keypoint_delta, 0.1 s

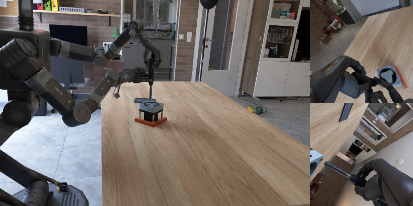R -10 308 1383, 100 3 -3, 3 -3 100, 23, tips 15 27 124, 24 65 126, 6 66 125, -10 43 56, -22 42 51. L -7 228 1375, -2 100 4, -96 -3 29, 24, tips 15 -25 124, 24 -61 125, 7 -68 124, -10 -44 56, -22 -42 51. Base. Camera 536, 2 31 95, 100 -5 0

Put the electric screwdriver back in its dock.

R499495500501500514500501483t504525492i498488497m499486494r500500500l501499501 L500493500514502496486500505t499475491i499505499m499515493r500500500l501501501 B500500500
